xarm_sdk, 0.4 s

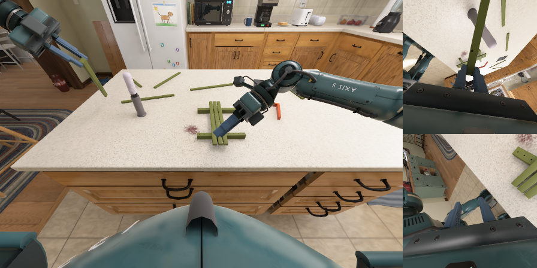R 389 -55 160, -26 71 -65, 66 -36 -66, 40. L 582 389 294, 15 -65 -74, 82 -34 46, 17. Base. Head 0 45. Camera 111 0 430, 71 0 -71, 0 -100 0
right.set_servo_cartesian([388.6, -54.8, 160.1, -134.5, -22.2, 40.4])
right.set_gripper_position(307)
left.set_servo_cartesian([582.0, 388.6, 294.2, 148.2, 29.0, 50.7])
left.set_gripper_position(128)
base.move(0.0, 0.0, 0.0)
head.move(0.1, 44.9)

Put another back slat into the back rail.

right.set_servo_cartesian([388.5, -53.8, 160.1, -134.4, -22.9, 40.4])
left.set_servo_cartesian([581.5, 327.0, 328.7, 153.5, 56.8, 63.5])
left.set_gripper_position(3)
head.move(-0.1, 44.9)
